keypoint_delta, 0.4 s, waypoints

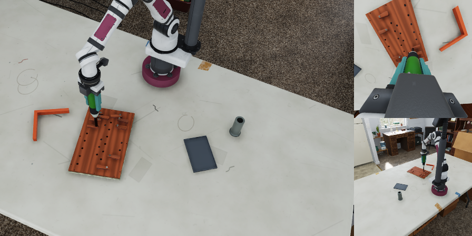R -184 1086 796, 0 100 0, -84 0 54, 34. Camera 1255, 9 82 57, 99 -11 0

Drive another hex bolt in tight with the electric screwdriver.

R500502500472499518528500482
